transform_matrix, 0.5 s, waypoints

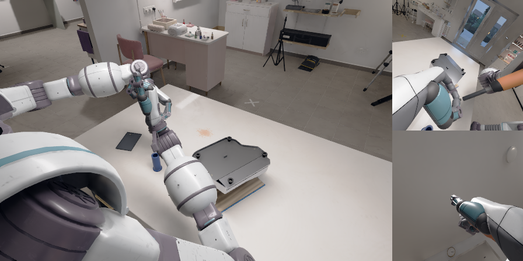R 399 140 544, -41 80 44, 62 -11 77, 0, tips 84 117 98, 32 53 89, 7 55 86. L 532 145 321, -77 -34 -54, -53 82 24, 0, tips 25 -49 133, 28 -65 135, 9 -54 84. Base. Camera 16 -441 884, 63 46 -63, 58 -81 -1
right matrix: -0.669 0.622 -0.407 0.399 -0.591 -0.114 0.798 0.140 0.450 0.775 0.444 0.544; gripper: 0.000; thumb: 0.084 0.117 0.098; index: 0.032 0.053 0.089; middle: 0.007 0.055 0.086
left matrix: -0.364 -0.528 -0.767 0.532 -0.470 0.815 -0.339 0.145 0.804 0.238 -0.545 0.321; gripper: 0.000; thumb: 0.025 -0.049 0.133; index: 0.028 -0.065 0.135; middle: 0.009 -0.054 0.084
base: 0.000 0.000 0.000

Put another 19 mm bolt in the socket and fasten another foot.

right matrix: -0.673 0.616 -0.410 0.399 -0.590 -0.113 0.799 0.140 0.446 0.780 0.439 0.545; thumb: 0.083 0.118 0.099; index: 0.032 0.054 0.084; middle: 0.007 0.057 0.081
left matrix: -0.356 -0.526 -0.772 0.526 -0.482 0.812 -0.330 0.143 0.801 0.254 -0.543 0.326; thumb: 0.026 -0.051 0.132; index: 0.029 -0.063 0.134
